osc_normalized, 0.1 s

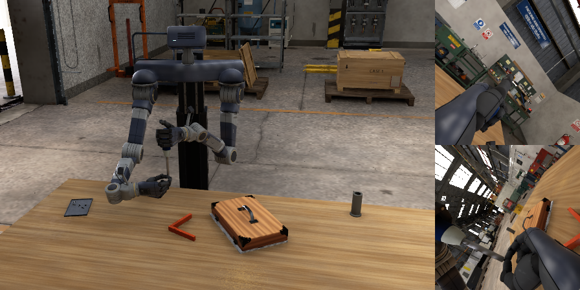R 499 -55 166, -70 70 17, 70 71 -3, 0, tips 17 39 106, 19 51 108, 7 45 62, -10 43 56, -22 42 51. L 505 -122 363, 19 -98 8, -96 -20 -18, 0, tips 64 -96 79, 21 -40 76, 5 -38 75, -11 -35 74, -29 -46 76. Base. Camera 2188 179 946, -93 -2 -35, -2 100 -1

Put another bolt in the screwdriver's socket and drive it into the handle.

[0.000, 0.000, 0.000, 0.000, 0.000, 0.000, 1.00, 0.000, 0.000, 0.000, 0.000, 0.000, 0.000, 0.000, 0.000, 0.000, 0.000, 0.000, 0.000, 0.000, 0.000, 0.000, 0.000, -0.002, 0.021, 0.000, 0.000, 0.000, 1.00, 0.000, 0.000, 0.000, 0.000, 0.000, 0.000, 0.000, 0.000, 0.000, 0.000, 0.000, 0.000, 0.000, 0.000, 0.000, 0.000, 0.000, 0.000]
